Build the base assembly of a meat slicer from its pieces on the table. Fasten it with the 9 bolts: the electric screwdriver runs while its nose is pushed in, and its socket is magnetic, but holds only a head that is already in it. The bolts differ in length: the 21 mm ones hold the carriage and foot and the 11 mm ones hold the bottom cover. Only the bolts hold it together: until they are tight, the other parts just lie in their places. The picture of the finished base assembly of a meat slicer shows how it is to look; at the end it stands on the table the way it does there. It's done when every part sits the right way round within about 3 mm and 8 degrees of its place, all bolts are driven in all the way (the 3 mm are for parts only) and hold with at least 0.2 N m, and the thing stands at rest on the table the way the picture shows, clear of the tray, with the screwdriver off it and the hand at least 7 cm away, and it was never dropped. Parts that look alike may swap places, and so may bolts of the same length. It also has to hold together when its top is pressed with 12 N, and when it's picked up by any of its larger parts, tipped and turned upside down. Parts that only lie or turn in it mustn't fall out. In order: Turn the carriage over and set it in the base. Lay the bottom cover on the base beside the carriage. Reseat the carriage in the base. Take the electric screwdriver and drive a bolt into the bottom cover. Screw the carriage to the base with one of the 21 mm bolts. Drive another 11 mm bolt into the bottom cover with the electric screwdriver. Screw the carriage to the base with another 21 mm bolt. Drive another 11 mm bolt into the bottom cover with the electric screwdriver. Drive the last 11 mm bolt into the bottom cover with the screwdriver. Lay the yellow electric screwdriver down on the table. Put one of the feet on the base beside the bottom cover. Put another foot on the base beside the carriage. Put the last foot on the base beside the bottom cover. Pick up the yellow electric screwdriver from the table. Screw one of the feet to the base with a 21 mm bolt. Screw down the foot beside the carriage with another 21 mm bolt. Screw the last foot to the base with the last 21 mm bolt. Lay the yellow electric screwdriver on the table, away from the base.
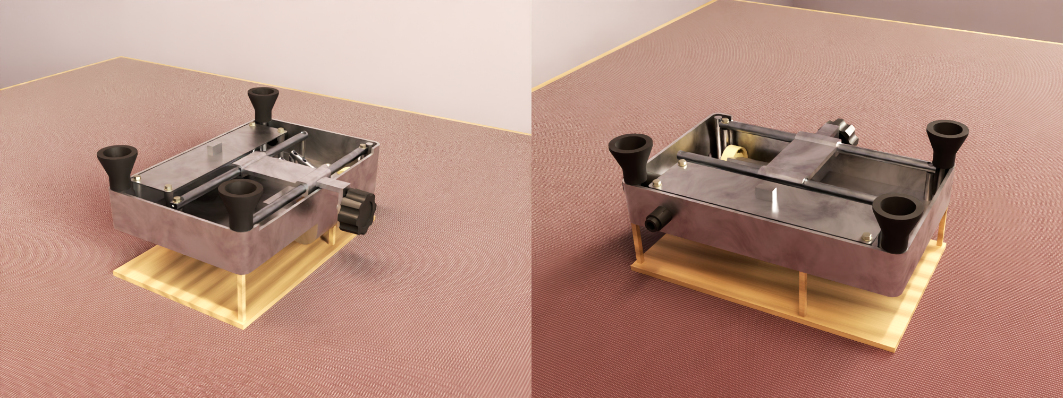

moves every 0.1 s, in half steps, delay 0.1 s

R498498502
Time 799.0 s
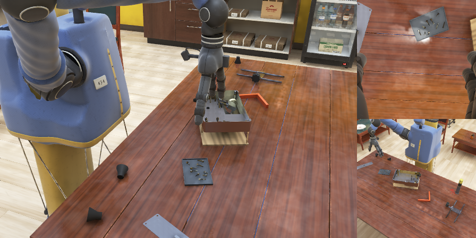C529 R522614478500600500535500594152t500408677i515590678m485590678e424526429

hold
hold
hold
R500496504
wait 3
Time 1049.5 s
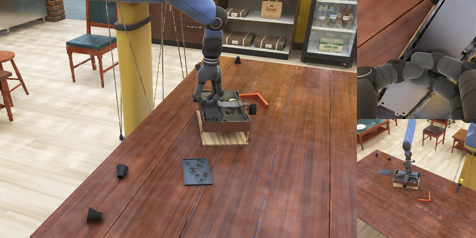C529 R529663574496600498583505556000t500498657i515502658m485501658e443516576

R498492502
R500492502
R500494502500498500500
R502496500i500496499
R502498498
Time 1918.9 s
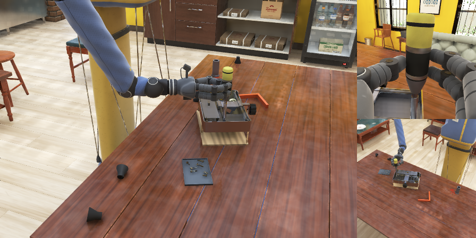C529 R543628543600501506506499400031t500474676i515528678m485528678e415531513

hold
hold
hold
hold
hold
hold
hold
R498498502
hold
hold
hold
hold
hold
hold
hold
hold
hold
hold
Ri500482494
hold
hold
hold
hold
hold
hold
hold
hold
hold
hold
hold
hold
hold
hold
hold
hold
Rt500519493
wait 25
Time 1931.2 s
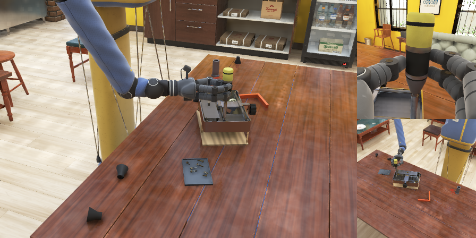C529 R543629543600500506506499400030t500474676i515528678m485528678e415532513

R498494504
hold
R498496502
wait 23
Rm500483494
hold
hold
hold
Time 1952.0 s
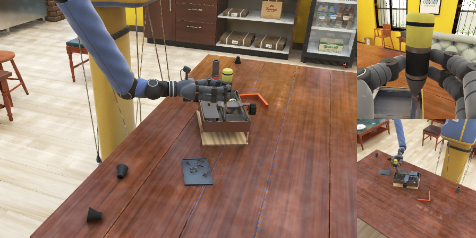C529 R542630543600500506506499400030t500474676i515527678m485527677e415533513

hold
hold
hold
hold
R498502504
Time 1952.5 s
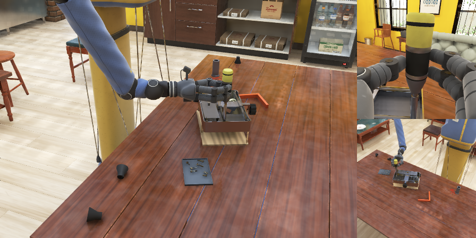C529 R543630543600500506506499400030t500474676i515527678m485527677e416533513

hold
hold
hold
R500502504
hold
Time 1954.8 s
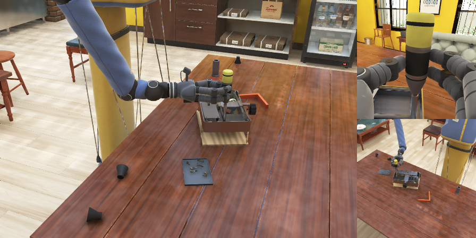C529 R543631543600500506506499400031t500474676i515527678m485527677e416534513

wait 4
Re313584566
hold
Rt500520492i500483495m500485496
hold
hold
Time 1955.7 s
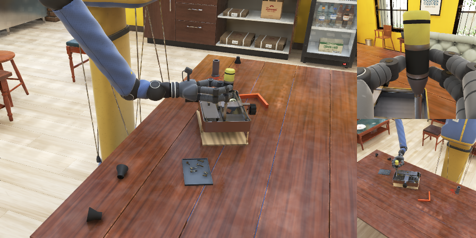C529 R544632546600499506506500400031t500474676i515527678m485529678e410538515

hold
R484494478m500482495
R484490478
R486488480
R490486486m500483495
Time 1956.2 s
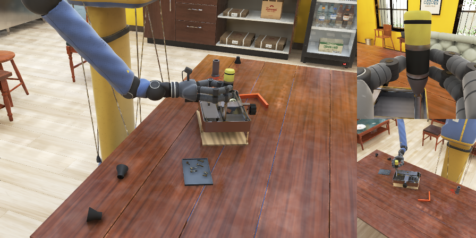C529 R544631545600500506506499400031t500475676i515527678m485529678e398543520

R494490494t500516494i500487496m500487496
Rt500507498i500495499m500496499
Rt500500499i500501500m500501500
Rt500499500i500502500m500503500
Rt500498500i500503500m500504500
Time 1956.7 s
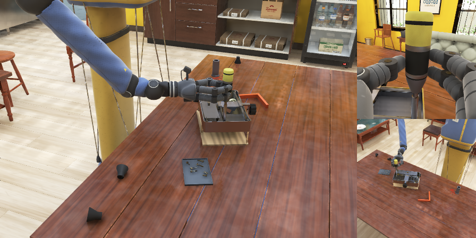C529 R543630543600500506506500400033t500472676i515528678m485529678e392543521

Rt500498500i500503500
hold
Rt500498500m500499500
Rt500498500m500499500
Rt500498501
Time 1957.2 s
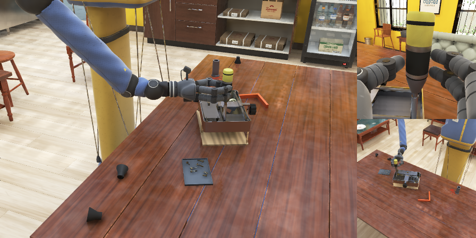C529 R543630543600501506506499400039t500470676i515532678m485532678e392543521

Rt500498501
hold
hold
hold
hold
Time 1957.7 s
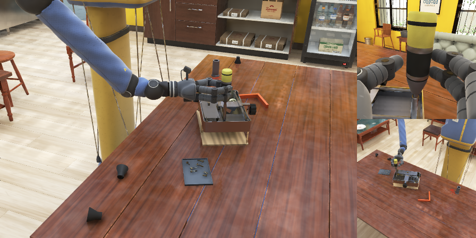C529 R543630543600501506506499400041t500468677i515532678m485531678e392543521

hold
hold
hold
hold
hold
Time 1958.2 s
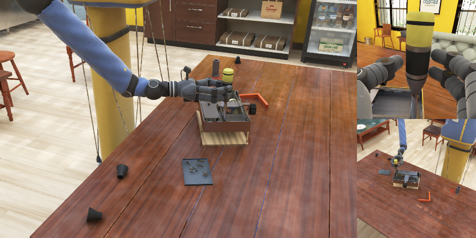C529 R543630543600501506506499400041t500468677i515532678m485531678e392543521

hold
hold
hold
hold
hold
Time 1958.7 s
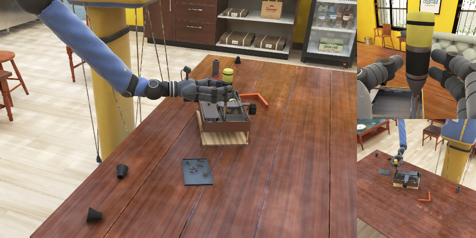C529 R543630543600501506506499400041t500468677i515532678m485531678e392543521

hold
hold
hold
hold
hold
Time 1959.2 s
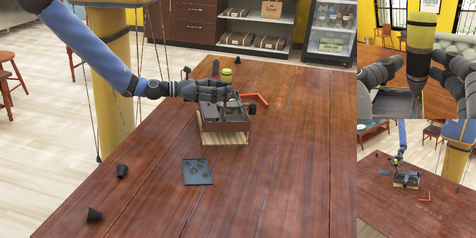C529 R543630543600501506506499400041t500468677i515532678m485531678e392543521

hold
hold
hold
hold
hold
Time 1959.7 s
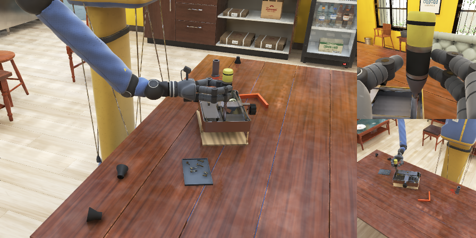C529 R543630543600501506506499400041t500468677i515532678m485531678e392543521

hold
hold
hold
hold
hold
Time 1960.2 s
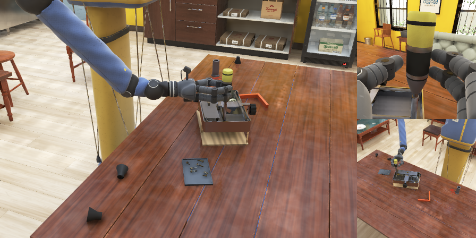C529 R543630543600501506506499400041t500468677i515532678m485531678e392543521

hold
hold
hold
hold
hold
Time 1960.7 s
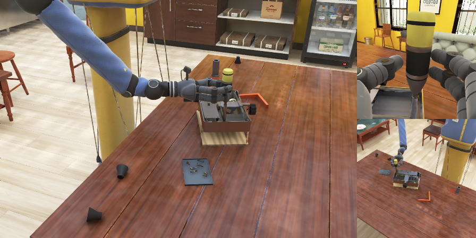C529 R543630543600501506506499400041t500468677i515532678m485531678e392543521

Rt500505500i500495500m500495500
hold
Rt500505500i500495500m500495500
Rt500501500i500495500m500501500
Rt500507498i500495499m500495499
Rt500515495i500490497m500489497
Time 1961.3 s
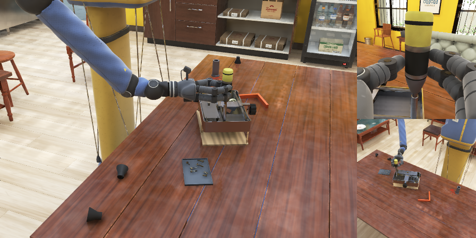C529 R543630543600501506506499400034t500471677i515528679m485528678e392543521

Rt500523491i500484494m500483494
Rm500484495
Rt500522492i500483494m500483495
hold
hold
hold
hold
hold
hold
hold
hold
hold
hold
hold
hold
hold
hold
hold
hold
hold
hold
hold
hold
hold
hold
hold
hold
Rt500521492
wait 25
R500492502
R500482500502500502500
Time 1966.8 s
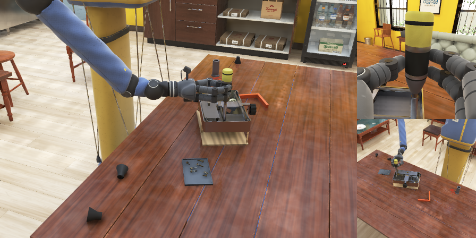C529 R543630543600501506506499400031t500473676i515526678m485527678e392543521

R498466498
R496450494
R488448476494498500500
R476452444486496500500
R467462422480494500500
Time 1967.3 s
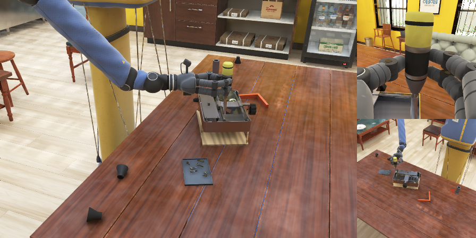C529 R542622540600502506506499400031t500473676i515526678m485527678e391534519

R465474418478490500500
R463484424476484500500
R461494434474480502500
R462502444472476502500
R464508456474474502500
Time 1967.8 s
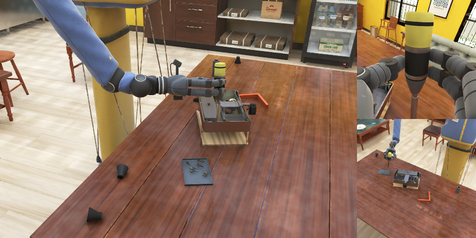C529 R532617520598505518518478404031t500473676i515526678m485527678e389518516

R466514464476472502500
R468516468476472502500
R468518472476472502500
R470518478476472502500
R474520482478470502500
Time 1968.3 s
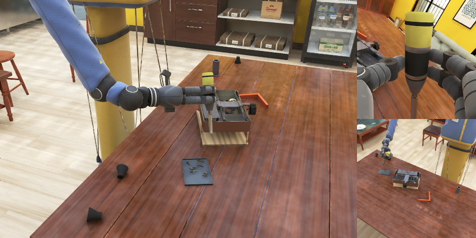C529 R523622510591514540542458420031t500473676i515526678m485527678e390516515

R476520486478470500500
R478520488478470500500
R478520490478470502500
R478520492478470502500
R478520494478470500500
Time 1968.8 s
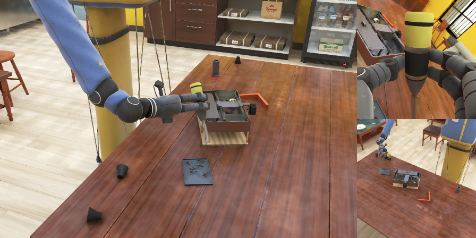C529 R516630506577524560561444444031t500473676i515526678m485526678e392518515

R480520496480472500500
R484514498484476502500
R486512500486478502500
R488512502486480502500
R488512502486480500500
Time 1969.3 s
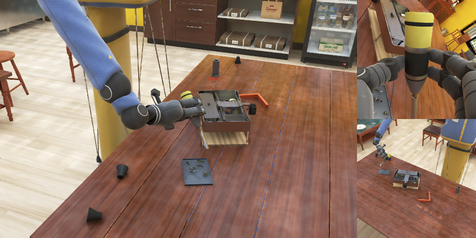C529 R511636505561534571571436469030t500473676i515526678m485526678e398518513

R488512504486480500500e548518494
R488512504486480502500
R486516508486480502500
R486518506486478500500e566518491
R486520506486476500500
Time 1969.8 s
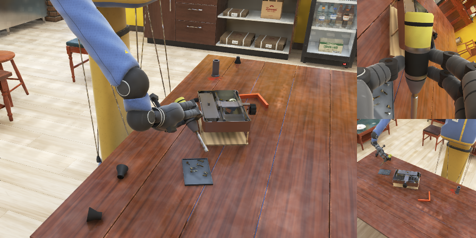C529 R507640504549542576574433489030t500473676i515526678m485526678e407519512

R486524508482474500500e580518493
R484528512480470500500
R480534516480466500500
R482532512480466500500
R482532512478466500500
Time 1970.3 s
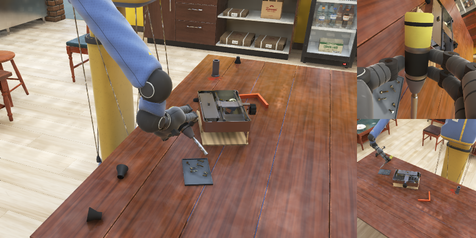C529 R503649506532554578572432517030t500473676i515526678m485526678e422521510

R480534514478466498500
R478536514480468498500
R478534510482470500500
R484534508484476500500
R488534508488482500500
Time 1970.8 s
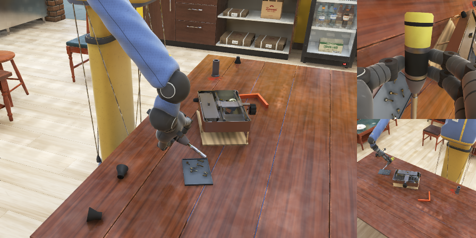C529 R497659508511567574561437548030t500473676i515526678m485526678e433520509

R490532506492490500500
R496528506
R498518504498498500500
hold
R498496504
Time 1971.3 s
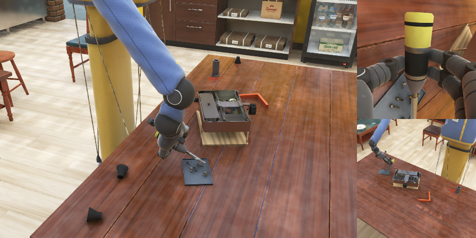C529 R496668508505571570556440557030t500473676i515526678m485526678e437524510

hold
hold
hold
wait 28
Rt500521493
hold
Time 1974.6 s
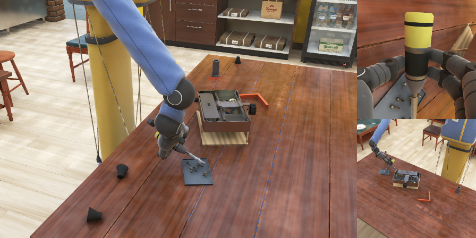C529 R495668509505571570556440557030t500473676i515526678m485526678e437524510

hold
hold
Rt500522492
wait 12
R498496502
R492502492
R486512482498498500500
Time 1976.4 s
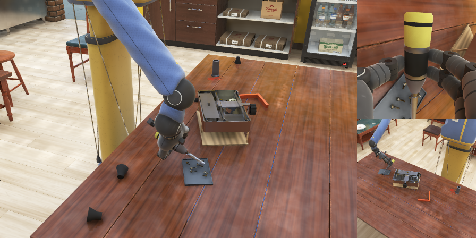C529 R495669508505571570556440557031t500472677i515526678m485526678e437524510

R490516484498496500500
R496512492
R498508498i500485495
R498506500498500500500
R500504504
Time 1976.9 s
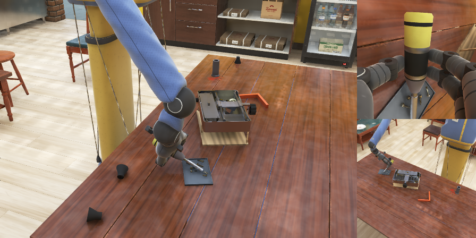C529 R494673505504572570555440558031t500472677i515526678m485526678e442527511

hold
R498496502
hold
hold
R498494504
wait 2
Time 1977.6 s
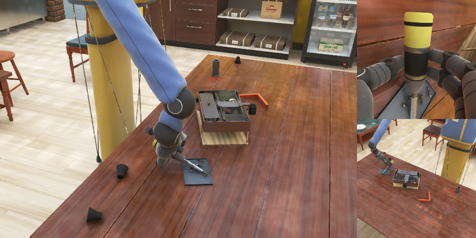C529 R494674504504572569555441559031t500472677i515526678m485526678e442528511

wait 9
R500494504
R502494502502498500500
R504494502
R504496502
R506496500
R512496498500502500500
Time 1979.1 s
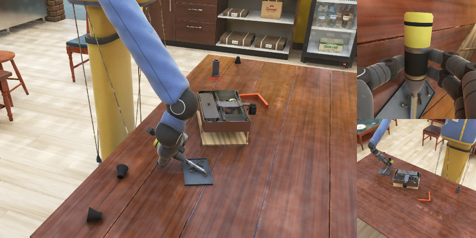C529 R495674504503571570554440559031t500472677i515526678m485526678e444528512

R514496506500508502500
R512496518500516502500
R510494524500522500500
R508492524500524498500
R508494522500524500500
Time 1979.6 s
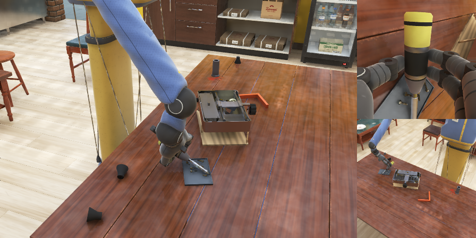C529 R499674506509571569561440553031t500472677i515526678m485526678e438529511

R510494520500524500500
R514494520500524498500
R514494518500524498500
R514494518500524500500
R514494518500524500500
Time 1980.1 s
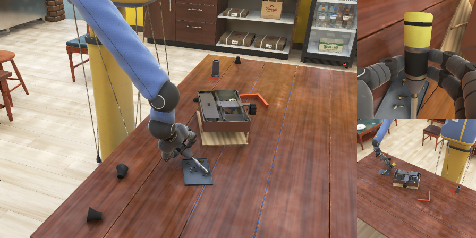C529 R503674511524571566570440539030t500472677i515526678m485526678e423528511

R516494520500524498500
R516494518500524498500
R518494516500524498500i500485496
R518494514500524500500
R518494514500524500500
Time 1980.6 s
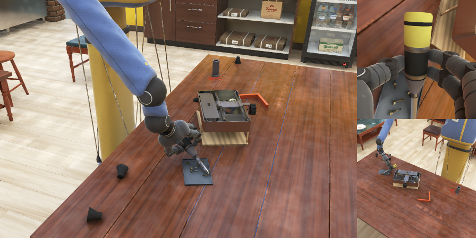C529 R508674515537571559577441523030t500472677i515526678m485526678e412526512

R520494516500524498500i500485495m500484494
R516494510500520498500
R512492502500516498500
R504494492
R500496486500504500500m500484495
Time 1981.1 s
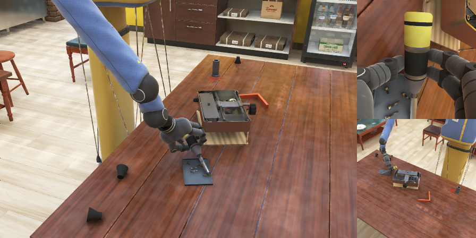C529 R513674517547571551580441508030t500472677i515525678m485526678e407525513

R500496484
R502494482
R500494482498500498500e514506498
R500494482
R500494482
